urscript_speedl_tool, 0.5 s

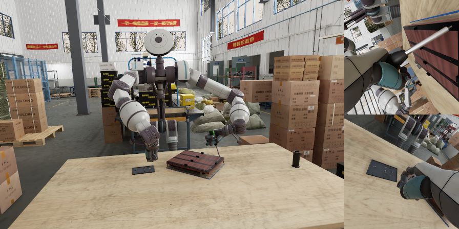R -132 531 1186, 0 100 1, 13 -1 99, 0, tips 44 95 117, 40 136 150, 8 50 80. L 215 450 1347, -72 21 -66, 65 -12 -75, 0, tips 47 -76 128, 29 -50 82, 8 -50 81. Base. Camera 630, -1 19 98, 100 3 0

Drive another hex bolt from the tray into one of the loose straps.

speedl(in_tool([0.000, 0.000, 0.000, 0.00, 0.00, 0.00]), a=5) # right
rq_move(255) # right
set_thumb([0.000, 0.000, 0.000]) # right
set_index([0.000, 0.000, 0.000]) # right
set_middle([0.000, 0.000, 0.000]) # right
speedl(in_tool([-0.017, 0.045, -0.051, 0.02, -0.30, -0.26]), a=5) # left
rq_move(255) # left
set_thumb([0.000, 0.000, 0.000]) # left
set_index([0.000, 0.000, 0.000]) # left
set_middle([0.000, 0.000, 0.000]) # left
set_base([0.000, 0.000, 0.000])
